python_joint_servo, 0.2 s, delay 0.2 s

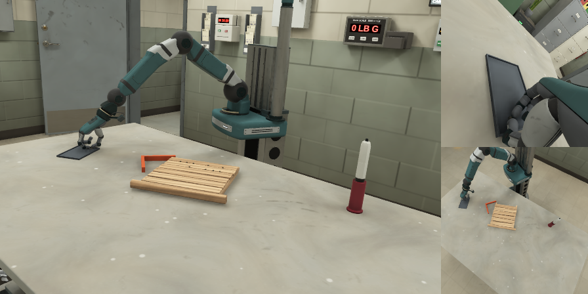R joints -1 47 88 7 -6, 721 26 0, 0 -7 -100, 99 11 0, 0, tips 17 36 106, 19 57 108, 6 43 74. Torso joints 508. Base. Camera 905 1599 501, -42 -86 -29, -90 42 6
arm.servo_j([-0.022, 0.820, 1.542, 0.130, -0.110])
arm.gripper.move(0.000)
arm.move_thumb(0.017, 0.036, 0.106)
arm.move_index(0.019, 0.057, 0.108)
arm.move_middle(0.006, 0.043, 0.074)
torso.move(0.508)
base.move(0.000, 0.000, 0.000)

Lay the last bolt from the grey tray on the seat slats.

arm.servo_j([-0.022, 0.831, 1.538, 0.123, -0.109])
arm.move_middle(0.006, 0.044, 0.074)
